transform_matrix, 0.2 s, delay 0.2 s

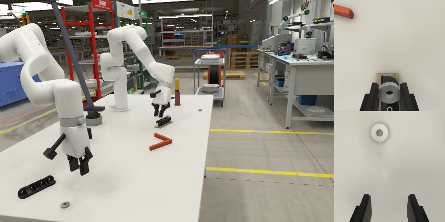R 305 -709 101, 0 0 -100, -92 39 0, 44. L 421 -12 84, -17 -40 -90, -92 39 -1, 26. Camera 764 -1432 507, -20 94 -27, 98 19 -4
right matrix: -0.390 -0.921 0.000 0.305 -0.921 0.390 0.004 -0.709 -0.004 0.001 -1.000 0.101; gripper: 0.044
left matrix: -0.354 -0.920 -0.167 0.421 -0.827 0.391 -0.404 -0.012 0.437 -0.005 -0.899 0.084; gripper: 0.026

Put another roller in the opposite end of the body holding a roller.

right matrix: -0.394 -0.919 0.000 0.291 -0.919 0.394 -0.004 -0.782 0.004 -0.001 -1.000 0.079
left gripper: 0.015
